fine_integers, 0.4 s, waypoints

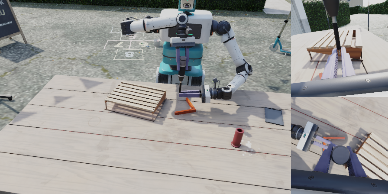R 438 3 275, 33 9 -94, 27 -96 0, 36. L 435 10 100, 0 -99 -11, -100 0 0, 11. Base. Camera 1634 -20 875, -82 -13 -56, -15 99 0
43837,294,27451,-30223,-4077,-5289,3573,43460,1050,10033,12911,-12883,11604,1081,0,0,0

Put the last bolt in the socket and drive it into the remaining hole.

43836,295,28352,-30205,-4069,-5352,2030,43456,1765,10036,12916,-12880,11592,1003,-14,-1,1
